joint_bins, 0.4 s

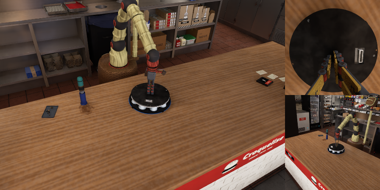R joints -1 19 13 95 0 53 127, 618 11 78, -1 0 -100, 81 -58 -1, 7. Torso joints 21. Base. Camera 1682 -622 988, -70 37 -61, 45 89 3

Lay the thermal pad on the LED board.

129 129 129 129 129 123 127 0 128 128 128 128
